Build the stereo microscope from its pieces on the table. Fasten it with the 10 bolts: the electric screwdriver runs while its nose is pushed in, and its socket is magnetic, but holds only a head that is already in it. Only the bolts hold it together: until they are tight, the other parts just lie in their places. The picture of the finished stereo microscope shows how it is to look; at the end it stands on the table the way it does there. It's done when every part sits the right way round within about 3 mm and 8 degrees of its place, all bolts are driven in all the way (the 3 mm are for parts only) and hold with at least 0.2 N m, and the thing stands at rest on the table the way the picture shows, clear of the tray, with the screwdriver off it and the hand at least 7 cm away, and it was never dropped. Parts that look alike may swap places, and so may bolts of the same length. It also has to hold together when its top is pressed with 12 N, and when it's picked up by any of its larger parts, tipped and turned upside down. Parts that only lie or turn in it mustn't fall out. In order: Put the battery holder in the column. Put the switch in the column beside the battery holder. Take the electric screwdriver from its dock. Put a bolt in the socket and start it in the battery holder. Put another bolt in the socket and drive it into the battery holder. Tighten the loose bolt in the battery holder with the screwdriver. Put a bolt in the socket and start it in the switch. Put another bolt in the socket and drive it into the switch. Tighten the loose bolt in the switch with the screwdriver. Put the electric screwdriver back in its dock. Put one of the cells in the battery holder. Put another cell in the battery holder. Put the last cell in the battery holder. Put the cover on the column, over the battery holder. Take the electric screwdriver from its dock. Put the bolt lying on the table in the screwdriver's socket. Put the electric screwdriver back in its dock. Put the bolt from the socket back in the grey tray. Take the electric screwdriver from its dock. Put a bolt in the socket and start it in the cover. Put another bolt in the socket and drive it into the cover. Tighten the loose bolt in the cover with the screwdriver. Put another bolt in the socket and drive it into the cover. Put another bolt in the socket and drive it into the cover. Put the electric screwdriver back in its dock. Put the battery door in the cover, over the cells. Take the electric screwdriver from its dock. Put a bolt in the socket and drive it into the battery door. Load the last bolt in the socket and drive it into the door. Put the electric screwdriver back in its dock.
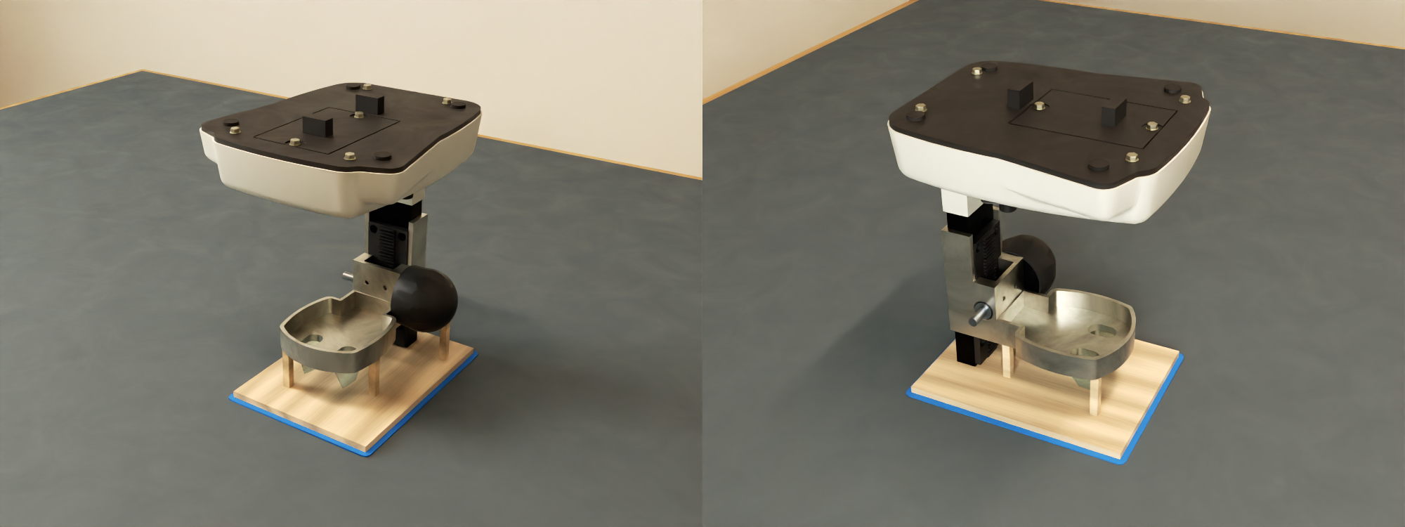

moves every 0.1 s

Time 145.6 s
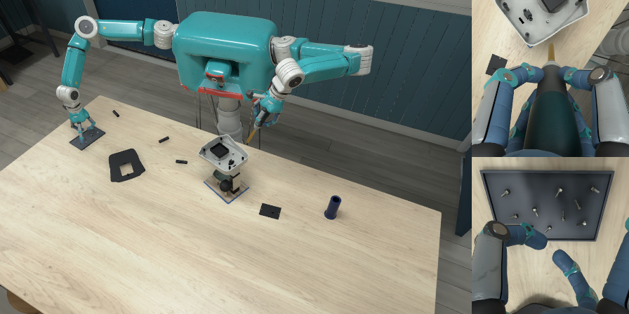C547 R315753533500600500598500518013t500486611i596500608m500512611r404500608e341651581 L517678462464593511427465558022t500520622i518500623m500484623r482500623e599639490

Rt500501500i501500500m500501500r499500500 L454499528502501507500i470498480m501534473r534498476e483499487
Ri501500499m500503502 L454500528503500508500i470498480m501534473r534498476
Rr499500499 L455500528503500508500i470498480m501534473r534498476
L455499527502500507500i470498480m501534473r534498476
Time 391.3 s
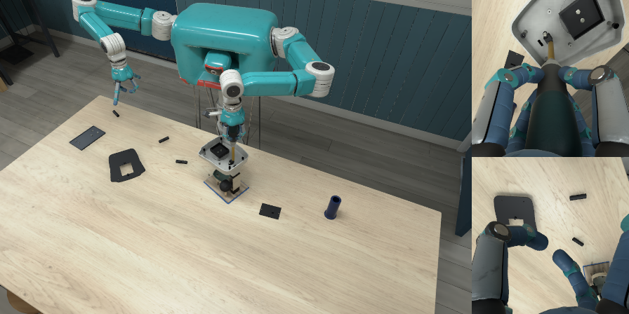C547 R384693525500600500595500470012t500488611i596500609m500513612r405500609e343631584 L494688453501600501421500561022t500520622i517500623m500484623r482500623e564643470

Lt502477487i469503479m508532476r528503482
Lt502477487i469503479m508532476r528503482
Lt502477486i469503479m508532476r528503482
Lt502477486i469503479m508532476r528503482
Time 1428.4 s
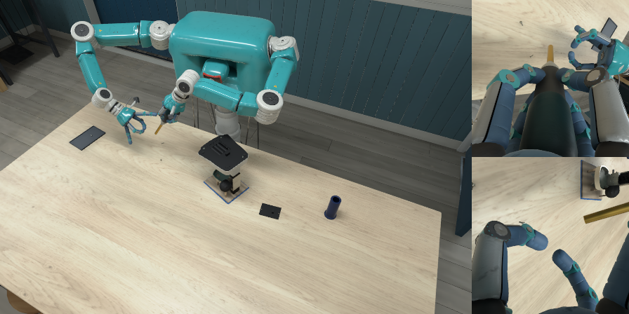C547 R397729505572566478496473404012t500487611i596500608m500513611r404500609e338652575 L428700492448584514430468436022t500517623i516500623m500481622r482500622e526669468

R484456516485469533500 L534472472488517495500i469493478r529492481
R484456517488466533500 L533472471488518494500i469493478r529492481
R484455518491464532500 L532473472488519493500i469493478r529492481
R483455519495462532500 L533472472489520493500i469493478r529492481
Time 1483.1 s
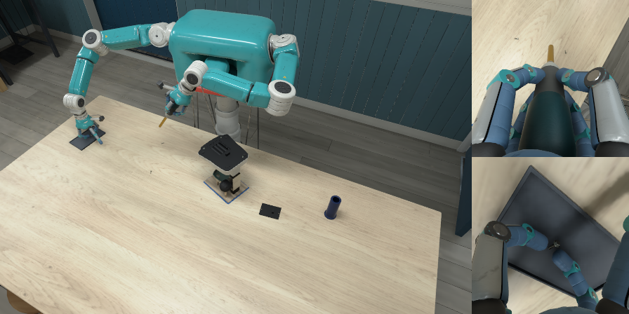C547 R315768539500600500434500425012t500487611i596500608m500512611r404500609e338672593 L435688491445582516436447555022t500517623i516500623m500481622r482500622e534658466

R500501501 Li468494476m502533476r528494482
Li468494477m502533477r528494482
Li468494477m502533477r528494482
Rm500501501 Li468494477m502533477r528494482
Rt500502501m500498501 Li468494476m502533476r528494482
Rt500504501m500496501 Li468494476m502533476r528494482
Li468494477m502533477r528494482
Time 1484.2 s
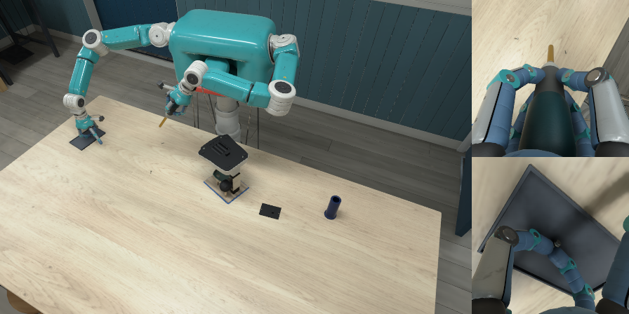C547 R314767538500600500434500425000t500494611i596500608m500506611r404500609e338672593 L435688491445582516436447555022t500517623i516500623m500481622r482500622e534658466

Rt500501498i498500502m500497497r501500501 Li468494477m502533477r528494482
Ri496500504r504500503 Li468494477m502533477r528494482
Rt500503498i495500504m500496497r505500504 Li468494477m502533477r528494482
Rt500503499i495500504m500496498r505500504 Li468494476m502533476r528494482
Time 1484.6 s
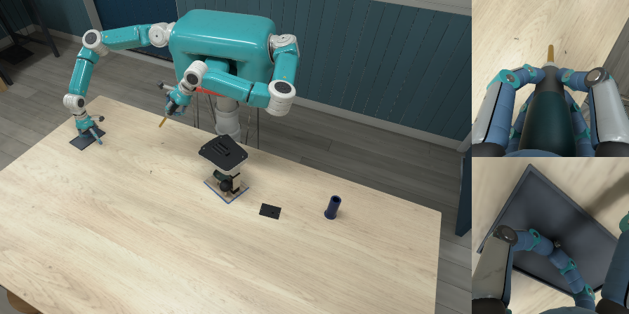C547 R314768538500600500434500425000t500494610i592500612m500506610r408500612e338672593 L435688491445582516436447555022t500517623i516500623m500481622r482500622e534658466

Ri496500503r505500504 Li468494476m502533476r528494482
Ri495500504r505500504 Li468494477m502533477r528494482
Ri495500504r505500504 Li468494477m502533477r528494482
Ri496500503r504500502 Li468494477m502533477r528494482
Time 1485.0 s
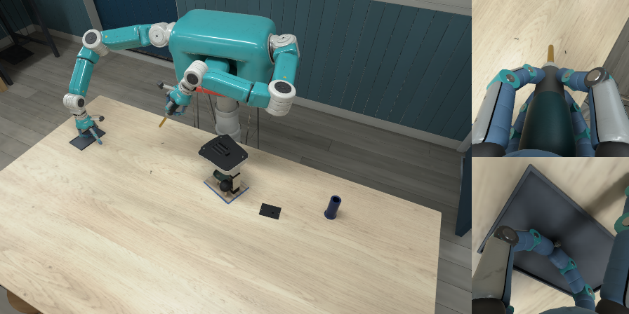C547 R314768538500600500434500425000t500495610i590500614m500506610r411500614e338672593 L435688491445582516436447555022t500517623i516500623m500481622r482500622e534658466

Ri499500501r502500501 Li468494476m502533476r528494482
Rr501500501 Li468494476m502533476r528494482
Rr505500503 Li468494477m502533477r528494482
Rr504500503 Li468494477m502533477r528494482
Rr502500501 Li468494477m502533477r528494482
Rr503500502 Li468494476m502533476r528494482
Li468494476m502533476r528494482
Rr504500503 Li468494477m502533477r528494482
Li468494477m502533477r528494482
Rt500503498m500493496r503500502 Li468494477m502533477r528494482
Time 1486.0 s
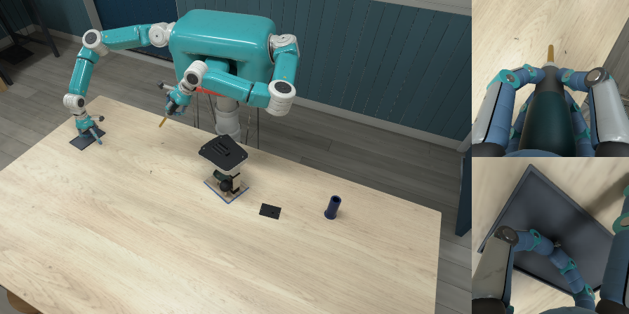C547 R314768539499600500434500425000t500495610i590500614m500506611r412500615e338672593 L435688491445582516436447555022t500517623i516500623m500481622r482500622e534658466

Rt500506495m500489492r502500501 Li468494476m502533476r528494482
R501500501t500507495i498500501m500488491 Li468494476m502533476r528494482
R501497501t500508494i497500502m500487490r504500503 Li468494477m502533477r528494482
R501492501r506500504 Li468494477m502533477r528494482
R501485500500502500500t500509493i495500504m500486488 Li468494477m502533477r528494482
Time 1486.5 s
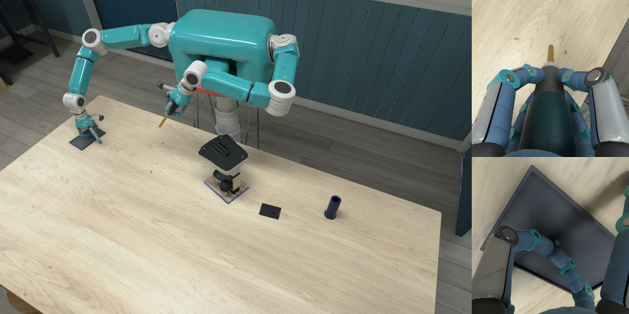C547 R315766539500600500434500425000t500495611i587500616m500506611r415500618e338671593 L435688491445582516436447555022t500517623i516500623m500481622r482500622e534658466

R504479499499508499500i495500503r503500502 Li468494477m502533476r528494482
R511478495499522496500r503500502 Li468494477m502533476r528494482
R518480493500535494500e499486500 Li468494477m502533477r528494482
R523482490500543492500i497500502r502500501 Li468494477m502533477r528494482
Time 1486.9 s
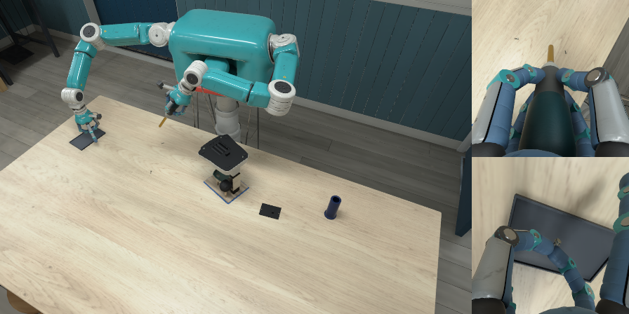C547 R320758536506600498410504456000t500495611i583500619m500506611r419500620e338666594 L435688490445582516436447555022t500517623i516500623m500481622r482500622e534658466

R525484490501547491500i496500502 Li468494477m502533477r528494482
R526488490503548490500 Li468494477m502533476r528494482
R525490490505548490500i498500501r501500500 Li468494477m502533476r528494482
R526491490506548490500i498500501 Li468494477m502533477r528494482
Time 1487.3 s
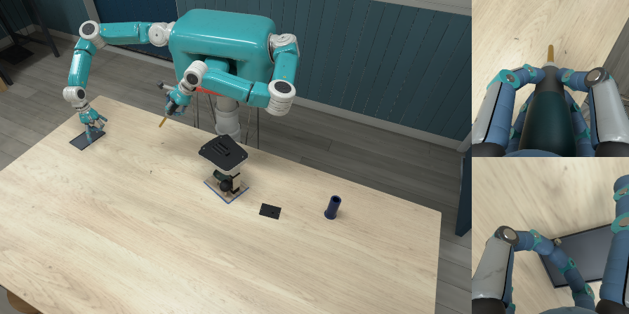C547 R332753531518598495405518526000t500495611i579500621m500506611r420500620e338663594 L435688491445582516436447555022t500517623i516500623m500481622r482500622e534658466

R526492490507547489500i498500501r502500501 Li468494477m502533477r528494482
R526492489508547489500r503500501 Li468494477m502533477r528494482
R525492489510547488500 Lt500478486i468494477m502533476r528494482
R526492489512547488500i499500500r503500501 Li468494477m502533476r528494482
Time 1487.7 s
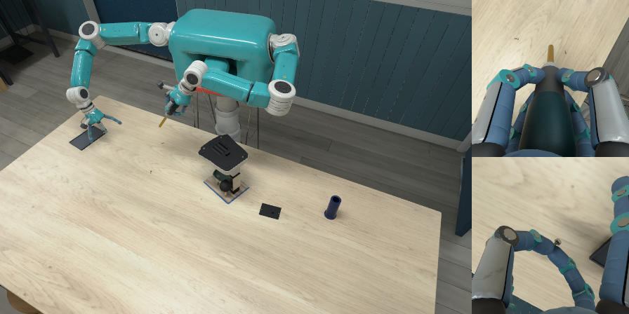C547 R343750526529595492449523583000t500495611i577500621m500506611r423500621e338663593 L435688491445582516436447555022t500517623i516500623m500481622r482500622e534658466

R527493490513546488500r502500501 Li468494477m502533477r528494482
R527493491514545487500i499500500 Li468494477m502533477r528494482
R526492491515545486500i499500500 Li468494477m502533477r528494482
R526493490517544486500 Li468494477m502533477r528494482
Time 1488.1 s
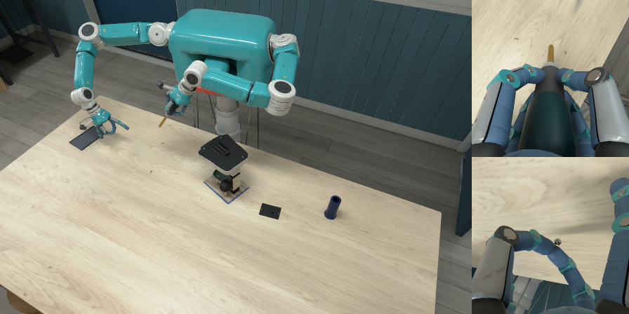C547 R355748522541591488516505599000t500495611i576500622m500506611r425500622e337664592 L435688491445582516436447555022t500517623i516500623m500481622r482500622e534658466

R527494489518544486500 Li468494477m502533477r528494482
R527493489519543486500e499499492 Li468494477m502533477r528494482
R526492489521542485500 Li468494477m502533477r528494482
R526492489522542485500 Li468494477m502533477r528494482
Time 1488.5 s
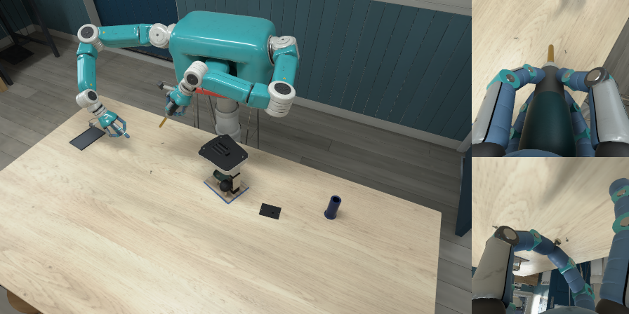C547 R367745517551584485569470566000t500495611i575500622m500506611r425500622e337664588 L435688490445582516436447555022t500517623i516500623m500481622r482500622e533659466

R526493489523541485500 Li468494477m502533477r528494482
R525495490524540484500 Li468494477m502533477r528494482
R525495489525539483500 Li468494477m502533477r528494482
R526494488526538483500 Li468494477m502533477r528494482
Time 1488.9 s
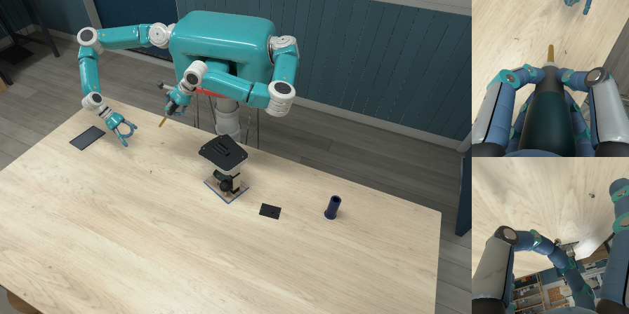C547 R378744512561577481579438502000t500495611i575500622m500506611r425500622e337666585 L435688490445582516436447555022t500517623i516500623m500481622r482500622e533659466

R527493488528537483500 Li468494477m502533477r528494482
R528493488529535482500 Li468494477m502533477r528494482
R527493488529535482500 Li468494477m502533477r528494482
R526494489531534482500 Li468494477m502533477r528494482
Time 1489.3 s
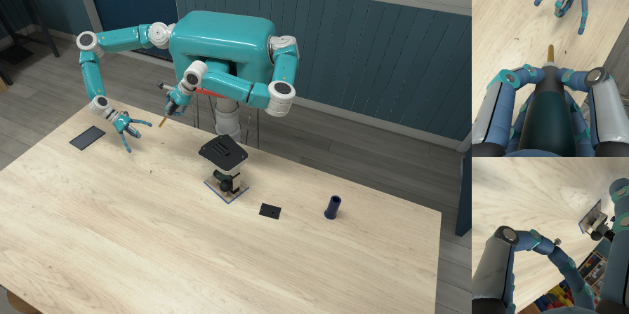C547 R390741506569569479545435439000t500495611i575500622m500506611r425500622e338668579 L435688490445582516436447555022t500517623i516500623m500481622r482500622e533659466

R525493490532533482500 Li468494477m502533476r528494482
R526493489532532481500 Li468494477m502533476r528494482
R526494490532530481500 Li468495477m502533477r528494482
R522495493527524484500 Li468495477m502533477r528494482
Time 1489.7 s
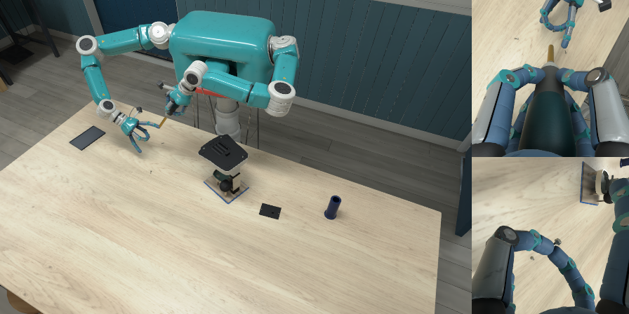C547 R400739502576561476500464407000t500495611i575500622m500506611r425500622e339670573 L435688491445582516436447555022t500517623i516500623m500481622r482500622e533659466

R515495496520517489500 Li468495477m502533477r528494482
R508496498511508494500 Li468495477m502533476r528494482
Li468495477m502533476r528494482
R500498501500500500500 Li468495477m502533477r528494482
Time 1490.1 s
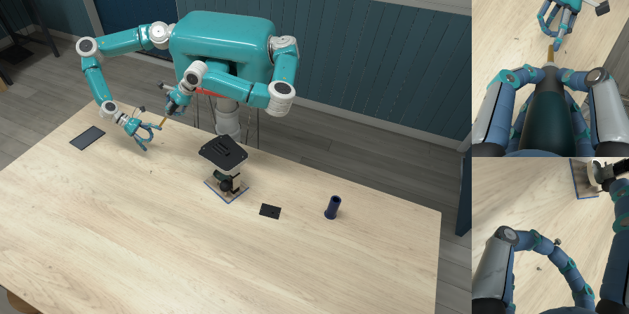C547 R404738500578557476482483403000t500495611i575500622m500506611r425500622e339670571 L435688490445582516436447555022t500517623i516500623m500481622r482500622e533659466

Rm500485488 Li468495477m502533477r528494482
Li468495477m502533477r528494482
Rt500510491m500483485 L500499501i468495477m502533476r528494482
Rt500513488m500480480 L495505503i468495477m502533476r528494482
Rt500514487m500480479 L490514505i468495477m502533477r528494482
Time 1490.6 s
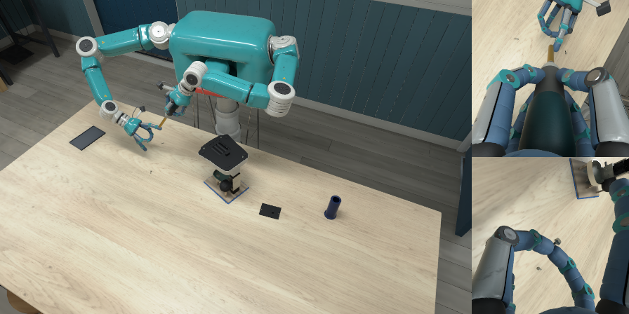C547 R404738500578557476482483403000t500495611i575500622m500505611r425500622e339670571 L434689491445582516436447555022t500517623i516500623m500481622r482500622e533659466

Rm500479479 L485522508i468495477m502533477r528494482
L482527510i468495477m502533476r528494482
L482526509i468495477m502533476r528494482
L485520506i468495477m502533476r528494482
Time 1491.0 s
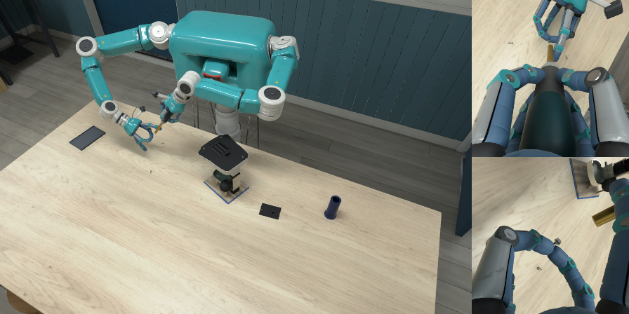C547 R404738500578557476482483403000t500495611i575500622m500506611r425500622e339670571 L427701494446582516436447555022t500517623i516500623m500481622r482500622e526666468

L490513503i468495477m502533477r528494482
L495507502i468495477m502533477r528494482
L498502502i468495477m502533476r528494482
Li468495477m502533476r528494482
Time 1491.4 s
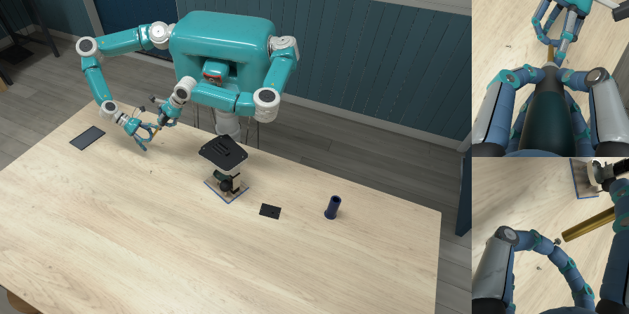C547 R404738500578557476482483403000t500495611i575500622m500506611r425500622e339670571 L424706495445582516436447555022t500517623i516500623m500481622r482500622e523668469

Li468495477m502533476r528494482
Li468495477m502533477r528494482
Li468495477m502533477r528494482
Li468495477m502533476r528494482
Lt500478487i468495477m502533476r528494482
Li468495477m502533476r528494482
Li468495477m502533477r528494482
Li468495477m502533477r528494482
Li468495477m502533476r528494482
Li468495477m502533476r528494482
Li468495477m502533476r528494482
Li468495477m502533477r528494482
Li468495477m502533477r528494482
Li468495477m502533476r528494482
Li468495477m502533476r528494482
Li468495477m502533476r528494482
Li468495477m502533477r528494482
Li468495477m502533477r528494482
Li468495477m502533476r528494482
Li468495477m502533476r528494482
Li468495477m502533476r528494482
Li468495477m502533476r528494482
Li468495477m502533476r528494482
Li468495477m502533476r528494482
Li468495477m502533476r528494482
Li468495477m502533476r528494482
Li468495477m502533476r528494482
Li468495477m502533476r528494482
Li468495477m502533476r528494482
Li468495477m502533476r528494482
Li468495477m502533476r528494482
Li468495477m502533476r528494482
Li468495477m502533476r528494482
Li468495477m502533476r528494482
Li468495477m502533476r528494482
Li468495477m502533476r528494482
Li468495477m502533476r528494482
Li468495477m502533476r528494482
Li468495477m502533476r528494482
Li468495477m502533476r528494482
Rm500479478 Li468495477m502533476r528494482
Li468495477m502533476r528494482
Li468495477m502533476r528494482
Li468495477m502533476r528494482
Li468495477m502533476r528494482
Rt500513488 Li468495477m502533476r528494482
Li468495477m502533476r528494482
Li468495477m502533476r528494482
Li468495477m502533476r528494482
Li468495477m502533476r528494482
Li468495477m502533476r528494482
L501497500i468495477m502533476r528494482
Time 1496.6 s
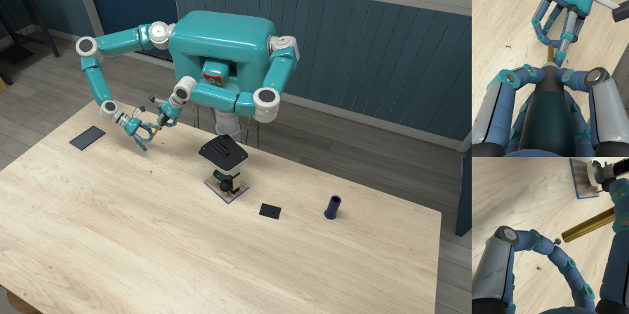C547 R404738500578557476482483403000t500495611i575500622m500505611r425500622e339670571 L423706495445582516436447555022t500517623i516500623m500481622r482500622e523668469

L502495499i468495477m502533476r528494482
L504494498i468495477m502533476r528494482
L505493498i468495477m502533476r528494482
L504494498i468495477m502533476r528494482
